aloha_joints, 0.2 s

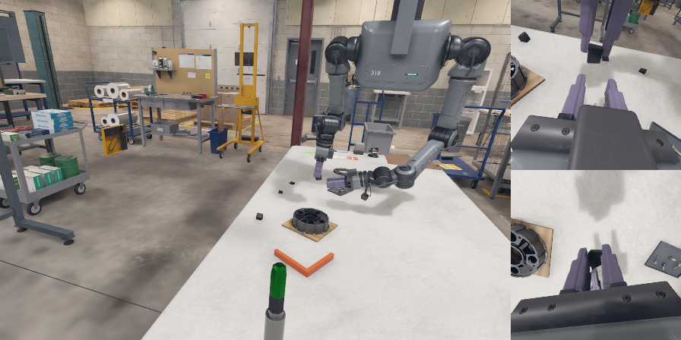R joints -21 -3 2 121 -37 -102 -65, 301 -221 139, 2 -9 -100, -99 -14 -1, 20. L joints -7 1 -29 76 -50 -6 -18, 285 -167 101, 12 -95 -28, -99 -13 1, 31. Torso joints 558. Base. Camera 1428 5 549, -85 -39 -34, -43 90 4
[-0.115, 0.010, -0.504, 1.324, -0.873, -0.097, -0.306, 0.33, -0.358, -0.045, 0.034, 2.116, -0.639, -1.772, -1.137, 0.21, 0.558, 0.000, 0.000, 0.000]

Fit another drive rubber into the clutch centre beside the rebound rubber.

[-0.128, 0.030, -0.495, 1.355, -0.888, -0.094, -0.293, 0.33, -0.276, -0.024, 0.002, 2.067, -0.634, -1.805, -1.116, 0.12, 0.558, 0.000, 0.000, 0.000]
